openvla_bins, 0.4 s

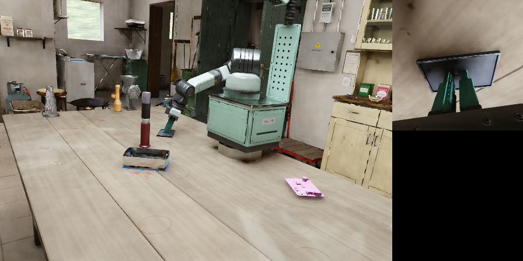R -145 -3 1467, -42 88 24, 2 27 -96, 12. Camera 420, 8 -96 -27

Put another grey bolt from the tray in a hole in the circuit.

128 122 126 128 129 122 44
